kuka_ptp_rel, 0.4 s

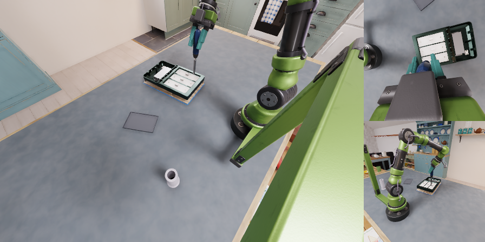R joints 12 17 -10 94 -3 103 -156, 381 -36 237, -4 49 -87, 100 9 1, 33. Camera 27 448 533, 36 -41 -84, -75 -67 0

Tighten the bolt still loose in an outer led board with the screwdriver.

PTP_REL {A1 0.34, A2 -1.16, A3 -0.18, A4 1.96, A5 0.06, A6 -0.68, A7 -0.52}
GRIP(0.2)
